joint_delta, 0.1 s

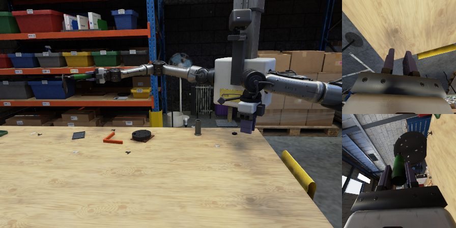R joints 17 97 -23 76 -3 -25 12, 488 -847 402, 75 -67 1, 2 0 -100, 30. L joints 92 42 -80 98 93 -101 147, 539 215 288, 0 0 -100, -100 0 0, 24. Torso joints 281. Base. Camera 1282 439 583, -75 -58 -31, -60 80 -3

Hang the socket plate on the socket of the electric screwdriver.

R509490480498456496540470 L486502494505489513500500 T515 B500500500
